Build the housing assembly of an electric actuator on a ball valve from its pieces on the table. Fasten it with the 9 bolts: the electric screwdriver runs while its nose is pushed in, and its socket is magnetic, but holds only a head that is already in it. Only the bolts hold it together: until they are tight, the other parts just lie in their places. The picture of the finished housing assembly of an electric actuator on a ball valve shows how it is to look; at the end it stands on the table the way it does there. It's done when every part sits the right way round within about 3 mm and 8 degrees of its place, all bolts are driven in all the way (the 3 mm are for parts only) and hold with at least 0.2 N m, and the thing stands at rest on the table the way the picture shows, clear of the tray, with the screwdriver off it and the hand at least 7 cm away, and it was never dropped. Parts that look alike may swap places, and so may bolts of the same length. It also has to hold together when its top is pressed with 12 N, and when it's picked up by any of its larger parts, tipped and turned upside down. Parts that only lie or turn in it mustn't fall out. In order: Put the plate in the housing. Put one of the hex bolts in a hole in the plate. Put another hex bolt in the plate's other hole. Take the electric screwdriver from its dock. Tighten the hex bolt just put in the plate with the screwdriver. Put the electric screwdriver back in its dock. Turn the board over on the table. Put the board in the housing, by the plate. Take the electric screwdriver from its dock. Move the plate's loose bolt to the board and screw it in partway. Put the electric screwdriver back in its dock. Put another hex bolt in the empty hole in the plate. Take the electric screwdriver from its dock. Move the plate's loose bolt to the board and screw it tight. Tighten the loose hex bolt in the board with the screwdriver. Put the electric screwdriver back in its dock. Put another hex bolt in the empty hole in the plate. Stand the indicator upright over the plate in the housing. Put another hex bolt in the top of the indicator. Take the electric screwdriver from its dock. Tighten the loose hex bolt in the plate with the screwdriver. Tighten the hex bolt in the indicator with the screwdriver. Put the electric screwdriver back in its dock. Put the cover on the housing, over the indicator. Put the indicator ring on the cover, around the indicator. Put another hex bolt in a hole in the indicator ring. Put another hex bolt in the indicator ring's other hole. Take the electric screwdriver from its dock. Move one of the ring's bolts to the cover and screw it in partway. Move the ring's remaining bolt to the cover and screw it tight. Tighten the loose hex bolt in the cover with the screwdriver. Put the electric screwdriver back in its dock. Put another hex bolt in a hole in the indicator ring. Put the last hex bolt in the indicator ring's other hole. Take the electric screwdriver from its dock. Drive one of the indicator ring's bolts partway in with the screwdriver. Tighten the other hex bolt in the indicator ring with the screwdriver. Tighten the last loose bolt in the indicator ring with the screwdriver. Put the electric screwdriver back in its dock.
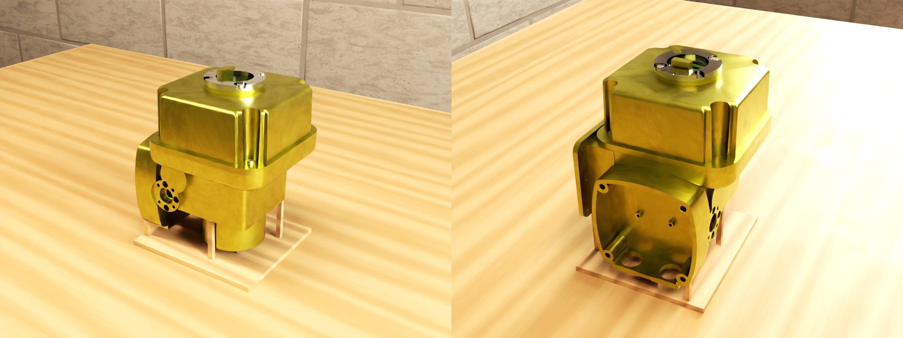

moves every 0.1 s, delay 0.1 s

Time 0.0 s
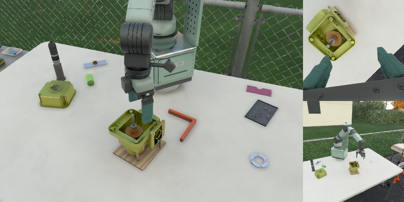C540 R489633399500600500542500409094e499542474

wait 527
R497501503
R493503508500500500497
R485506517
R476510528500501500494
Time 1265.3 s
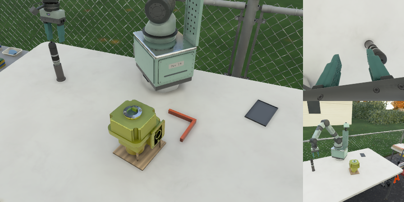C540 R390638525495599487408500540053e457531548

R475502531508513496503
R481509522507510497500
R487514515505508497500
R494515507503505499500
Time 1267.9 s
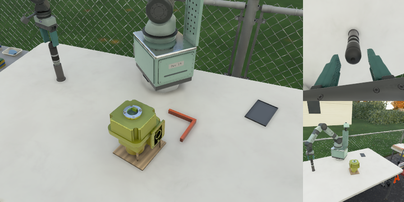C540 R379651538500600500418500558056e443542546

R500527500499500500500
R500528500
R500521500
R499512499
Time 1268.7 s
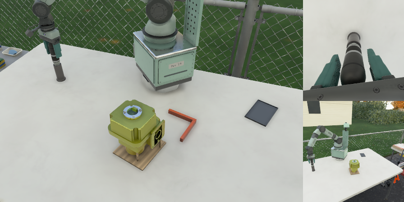C540 R379666538500600499418500558056e437549547

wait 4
R500500500500500500460
R500500500500500500460
R500500500500500500460
hold
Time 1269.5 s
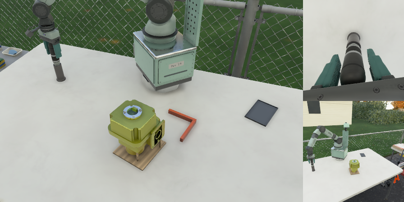C540 R379666538499600499418500558048e436549547

R500500500500500500460
hold
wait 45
R501496500
R501491500
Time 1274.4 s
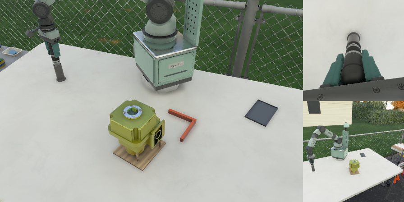C540 R379666538499600499418500558036e437549547

R501480500
R499467500
R499457500
R500453500e521479502
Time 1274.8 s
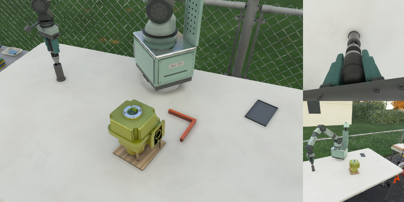C540 R380659538500600499418500558036e440545546

R505456496501501500500
R510462489503502498500
R519472477505502496500
R528481467507503495500
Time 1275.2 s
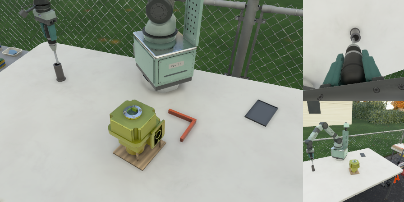C540 R382641536501600501419500559036e448537545

R534487462508504495500
R535489462507504494500e514491478
R536488461507503494500
R535488462507502494500
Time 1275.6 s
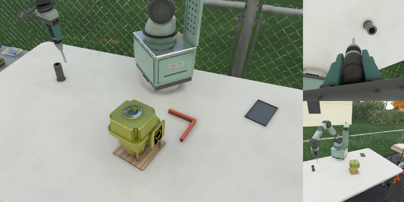C540 R394635521508599511422500563036e455532534

R536488459506501495500
R534488461505500496500
R535487459504498496500
R534487460504497496500e511496486
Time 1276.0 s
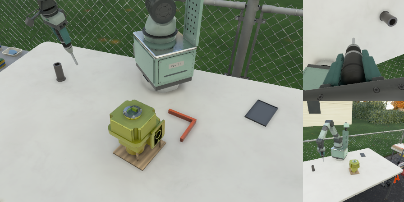C540 R409630504515597519423499564036e461529525

R535488459503496497500
R534489459502494498500
R534489458501492499500
R532490458501491499500
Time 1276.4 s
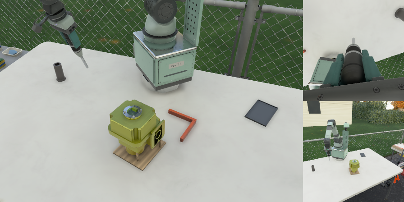C540 R423625487518595525419500559036e466527519

R531490458500489500500
R531489459499487501500
R530488459497484501500
R529488460496484501500
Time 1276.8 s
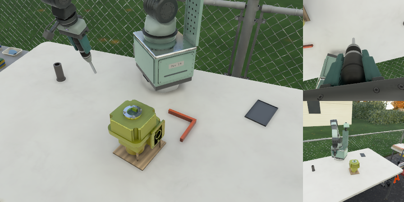C540 R437621470513595528411499546036e471527512

R531488459495483501500
R529489461495483501500
R527490463495483501500
R525491466495483501500
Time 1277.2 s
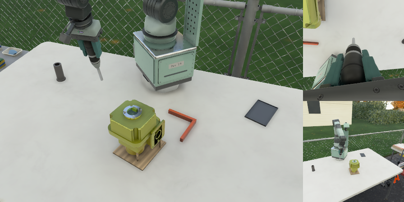C540 R449617453505597524403500523036e476526507

R525491466494483500500
R524492467493482500500
R524493468493482499500
R525492469493482499500
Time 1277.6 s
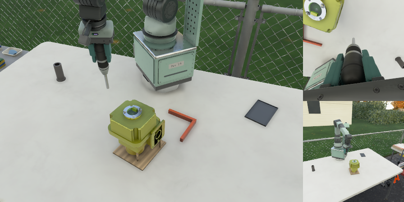C540 R459613439499599516400500498036e479527504

R524492470493483499500
R524491470493483499500
R520492474494485498500
R516493479496488498500
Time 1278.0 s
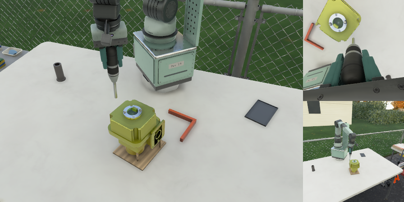C540 R469610426498600506404499473036e481528500

R511495484497491499500
R508496489498494499500
R504498494499497499500
hold
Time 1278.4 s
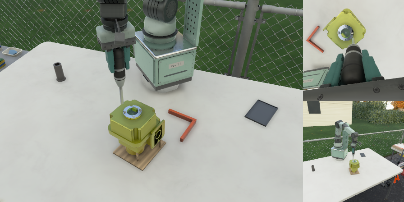C540 R474608419499600501409500459036e481529497

R500499500
hold
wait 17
R501501499
R502505497
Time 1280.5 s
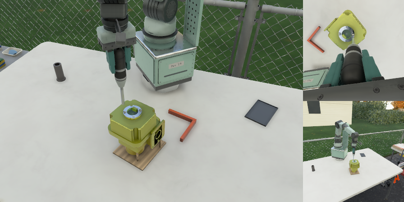C540 R475608418500600501409500459036e481530497

R502509496
R502511495
R501510496
R501507498
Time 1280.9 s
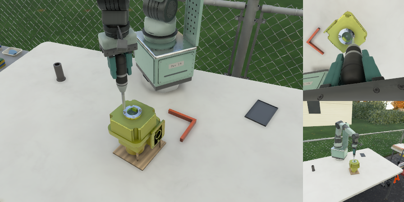C540 R476613416500600501409500459036e480531495

R500503499
R500501499
hold
hold
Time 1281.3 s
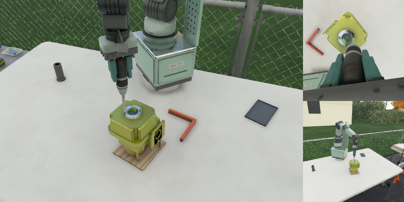C540 R476614416500600501409500459036e480532494

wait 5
R500500500
hold
R500501500
hold
hold
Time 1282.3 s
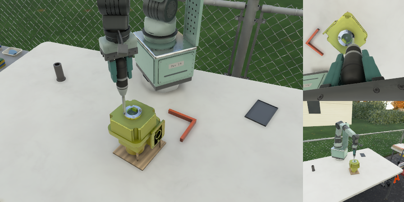C540 R476615416500600500409500459036e480532494

R499501500
hold
R499500501499495500500
R499499501499489501500
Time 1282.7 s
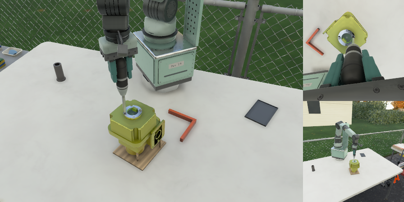C540 R476615416500600501409501459036e480532493

R498500501499485501500
R499500500500484500500
R500500500500484500500
R501500499500484500500
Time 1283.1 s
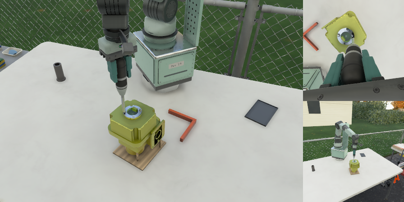C540 R475615416500600500418500442036e479532494

R501500499500485500500
R501500500500485500500
R501500500499484500500
R501500501499484500500
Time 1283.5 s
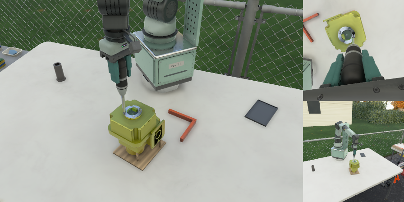C540 R476615416500600501434500425036e478532494

R501500501500484500500
R500500501500484500500
R499499500500485500500
R499500500500485500500
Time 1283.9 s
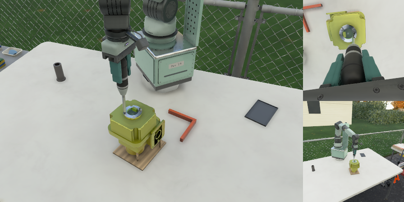C540 R476615417500600500453500412036e477532495

R499500500500484500500
R499500500500484500500
R499499500500485500500
R501499500499485500500
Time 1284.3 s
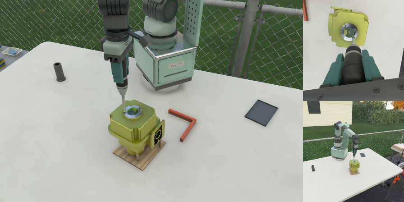C540 R476615417500600500474500403036e475533495

R501500500499484501500
R501500500500484501500
R500500500500488500500
hold
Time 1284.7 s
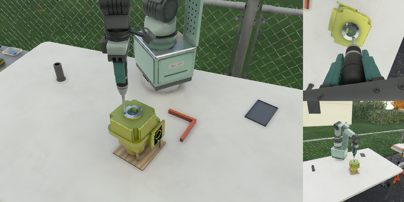C540 R476615417499600500497500400036e474533495

hold
hold
hold
Re537488495
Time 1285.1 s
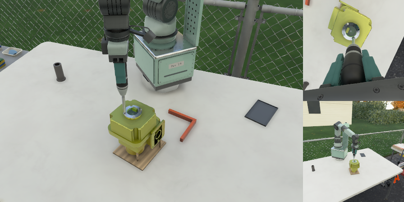C540 R476615417500600500501500400036e473534495

hold
hold
hold
hold
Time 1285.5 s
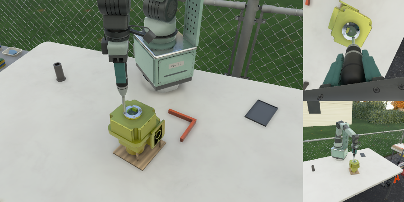C540 R476615417500600500501500400036e483531494

hold
hold
hold
hold
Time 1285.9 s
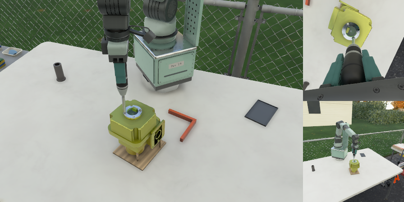C540 R476615417500600500501500400036e483531494

hold
hold
hold
hold
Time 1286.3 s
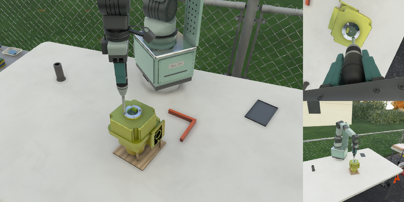C540 R476615417500600500501500400036e483531494

hold
hold
hold
hold
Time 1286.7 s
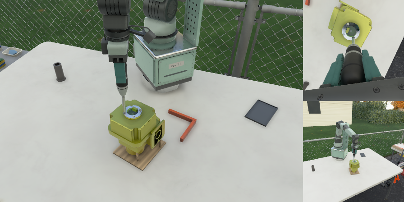C540 R476615417500600500501500400036e483531494

hold
hold
hold
hold
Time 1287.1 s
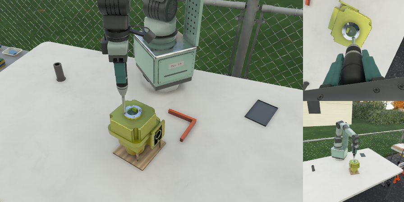C540 R476615417500600500501500400036e483531494

hold
hold
hold
hold
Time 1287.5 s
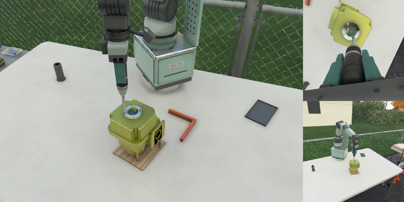C540 R476615417500600500501500400036e483531494

hold
hold
hold
hold
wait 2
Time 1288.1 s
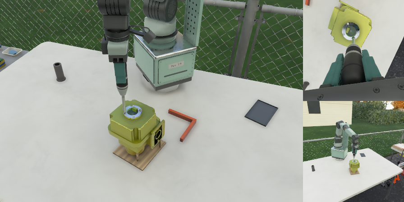C540 R476615417500600500501500400036e483531494

hold
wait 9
R500500500
hold
R500501500
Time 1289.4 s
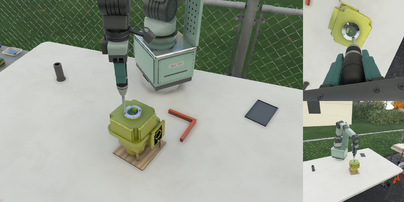C540 R476615417500600500501500400036e483531494

hold
R500501500
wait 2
R500500500
hold
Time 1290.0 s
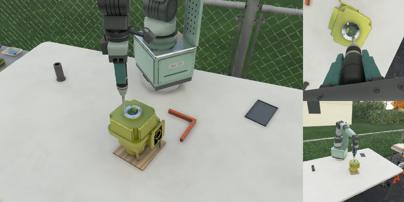C540 R476615417500600500501500400036e483531494

hold
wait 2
Re508499498
hold
hold
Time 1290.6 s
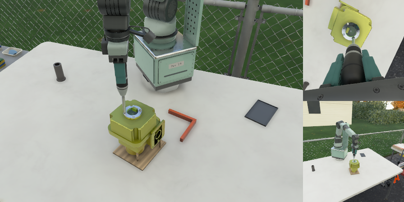C540 R476615417500600500501500400036e484530494

R500500502
R500500502
R498500502
R498500500
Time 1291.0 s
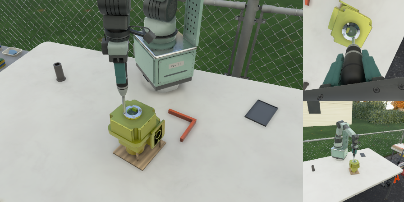C540 R476616417500600499501499400036e485530494

R498500498
R500501497
R501501498
R502500499
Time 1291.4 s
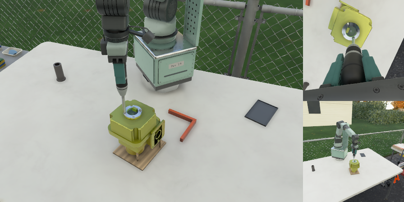C540 R475616417501600500501500400036e484531493

R502500501
R501500502
R500500502
R499500501
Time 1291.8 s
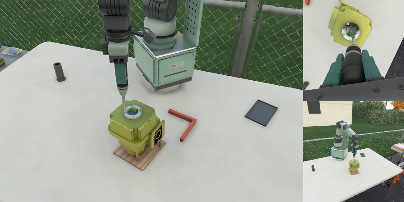C540 R476616417499600500501500400036e485530494

R498500500
R498500499
R499501498
R500500498
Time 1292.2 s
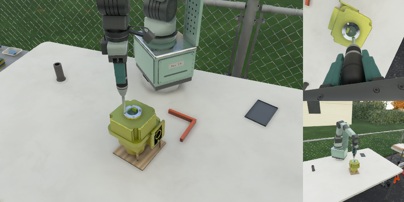C540 R475616417500600500501500400036e484530494

R501500499
R502500500
R501500501
R500500502
